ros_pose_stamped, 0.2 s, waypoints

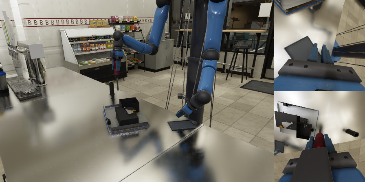R 520 -255 295, 16 -1 -99, -5 -100 0, 36. L 385 207 61, -6 -69 -72, -95 -20 26, 16. Base. Camera 1234 821 597, -60 -72 -35, -76 65 -3
right_pose: {position: {x: 0.5200, y: -0.2549, z: 0.2947}, orientation: {x: 0.996, y: -0.025, z: 0.081, w: 0.002}}
right_gripper: {position: 0.0357}
left_pose: {position: {x: 0.3849, y: 0.2073, z: 0.0605}, orientation: {x: 0.749, y: -0.549, z: 0.194, w: 0.317}}
left_gripper: {position: 0.0162}
base: {forward: 0.0000, left: 0.0000, turn_left: 0.000}

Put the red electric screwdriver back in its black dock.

right_pose: {position: {x: 0.5003, y: -0.3033, z: 0.3029}, orientation: {x: 0.992, y: -0.096, z: 0.077, w: 0.009}}
right_gripper: {position: 0.0004}
left_pose: {position: {x: 0.3849, y: 0.2077, z: 0.0603}, orientation: {x: 0.749, y: -0.549, z: 0.195, w: 0.317}}
base: {forward: 0.0001, left: 0.0000, turn_left: 0.000}
